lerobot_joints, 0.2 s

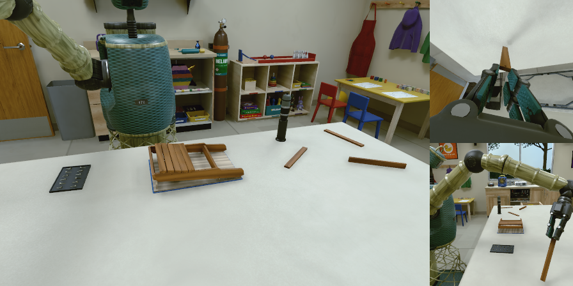R joints 131 13 -3 61 -37 -89 -54, 844 -529 217, -38 -45 -81, 77 -64 0, 21. Torso joints 456. Base. Camera 1460 -46 517, -85 29 -45, 31 95 2
{"j1.pos": 130.7, "j2.pos": 13.3, "j3.pos": -3.3, "j4.pos": 60.9, "j5.pos": -36.9, "j6.pos": -88.9, "j7.pos": -53.9, "grip.pos": 18, "t1.pos": 455.5, "forward.pos": 0.0, "left.pos": 0.0, "turn_left.pos": 0.0}

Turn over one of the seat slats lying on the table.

{"j1.pos": 133.9, "j2.pos": 17.0, "j3.pos": -1.2, "j4.pos": 63.8, "j5.pos": -34.2, "j6.pos": -84.0, "j7.pos": -53.7, "grip.pos": 17, "t1.pos": 455.5, "forward.pos": 0.0, "left.pos": 0.0, "turn_left.pos": 0.0}
